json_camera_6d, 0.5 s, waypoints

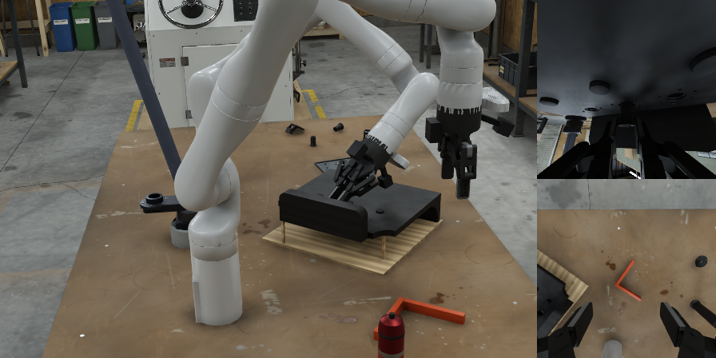R 333 5 1336, 4 92 38, 7 38 -92, 85. L 164 37 1694, -62 78 -8, 50 31 -81, 22. Camera 814, -4 -92 -38
{"right": {"position": [0.333, 0.005, 1.336], "rotation": [0.997, -0.065, 0.048, 0.070, 0.380, -0.922], "gripper": 0.085}, "left": {"position": [0.164, 0.037, 1.694], "rotation": [0.607, 0.542, 0.581, 0.497, 0.311, -0.810], "gripper": 0.022}}

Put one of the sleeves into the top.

{"right": {"position": [0.333, 0.004, 1.335], "rotation": [0.997, -0.066, 0.048, 0.070, 0.380, -0.922], "gripper": 0.085}, "left": {"position": [0.164, 0.039, 1.694], "rotation": [0.602, 0.549, 0.580, 0.497, 0.310, -0.810], "gripper": 0.000}}
